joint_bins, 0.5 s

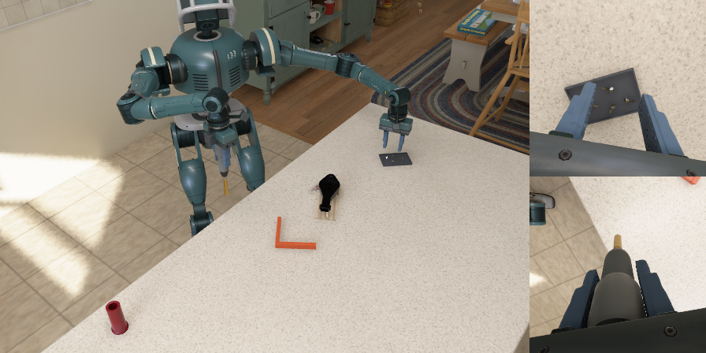R joints 95 21 -78 75 -88 104 -54, 531 -100 276, 0 1 -100, 95 32 0, 38. L joints 49 69 -45 67 -104 91 -54, 446 572 99, 0 -1 -100, -72 -69 1, 46. Torso joints 363. Base. Camera 1811 -371 1199, -76 24 -61, 33 94 -4

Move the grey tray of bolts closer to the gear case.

128 128 128 128 128 128 128 65 120 135 125 127 135 118 55 150 128 128 128 128
